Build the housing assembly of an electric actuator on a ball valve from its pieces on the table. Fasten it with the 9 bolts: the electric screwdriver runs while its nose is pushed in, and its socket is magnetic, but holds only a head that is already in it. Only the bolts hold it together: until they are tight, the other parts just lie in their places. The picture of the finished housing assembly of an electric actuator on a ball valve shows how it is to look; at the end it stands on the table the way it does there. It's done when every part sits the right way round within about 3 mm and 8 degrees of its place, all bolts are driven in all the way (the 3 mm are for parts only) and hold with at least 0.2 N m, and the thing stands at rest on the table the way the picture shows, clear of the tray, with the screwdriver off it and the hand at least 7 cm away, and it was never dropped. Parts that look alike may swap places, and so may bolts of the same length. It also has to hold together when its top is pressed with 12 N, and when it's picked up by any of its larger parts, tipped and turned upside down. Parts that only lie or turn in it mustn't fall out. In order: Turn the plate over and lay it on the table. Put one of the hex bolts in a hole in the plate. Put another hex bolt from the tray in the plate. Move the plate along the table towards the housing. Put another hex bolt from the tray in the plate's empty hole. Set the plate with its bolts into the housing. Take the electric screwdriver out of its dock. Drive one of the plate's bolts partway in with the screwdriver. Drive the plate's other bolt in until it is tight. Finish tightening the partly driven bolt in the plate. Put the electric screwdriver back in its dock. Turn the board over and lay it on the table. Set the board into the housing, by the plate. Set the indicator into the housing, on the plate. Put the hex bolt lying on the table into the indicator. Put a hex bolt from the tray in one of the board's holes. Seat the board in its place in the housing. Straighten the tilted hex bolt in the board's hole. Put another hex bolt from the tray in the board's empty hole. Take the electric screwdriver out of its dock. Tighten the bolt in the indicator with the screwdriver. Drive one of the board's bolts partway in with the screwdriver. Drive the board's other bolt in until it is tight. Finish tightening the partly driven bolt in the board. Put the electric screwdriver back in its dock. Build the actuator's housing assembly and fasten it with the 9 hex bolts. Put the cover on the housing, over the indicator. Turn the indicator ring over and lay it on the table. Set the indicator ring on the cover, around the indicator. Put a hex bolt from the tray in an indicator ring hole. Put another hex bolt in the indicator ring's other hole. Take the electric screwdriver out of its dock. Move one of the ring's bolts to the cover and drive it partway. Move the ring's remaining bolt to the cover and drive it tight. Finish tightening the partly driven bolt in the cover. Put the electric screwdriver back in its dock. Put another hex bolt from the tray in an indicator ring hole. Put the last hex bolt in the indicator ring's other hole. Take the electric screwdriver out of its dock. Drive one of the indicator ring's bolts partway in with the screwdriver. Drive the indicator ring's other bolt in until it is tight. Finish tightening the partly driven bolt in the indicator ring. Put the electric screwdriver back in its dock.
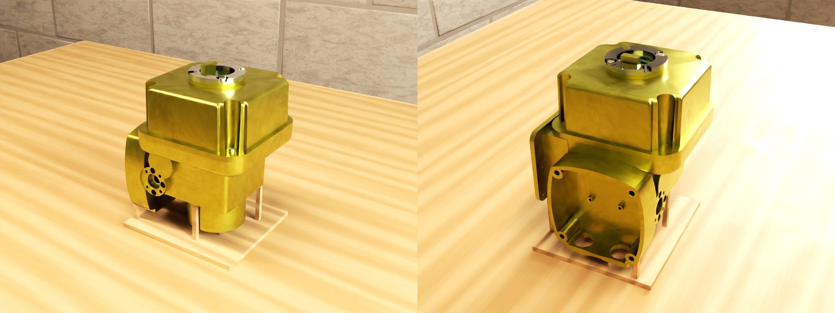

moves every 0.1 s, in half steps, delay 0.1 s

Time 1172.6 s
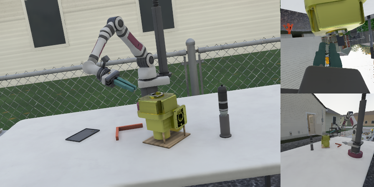C513 R490568553581535453556479580006

R553500473463478490500
R540504480471484492500
R526506488482490494500
R513506495491494496500
R505502497
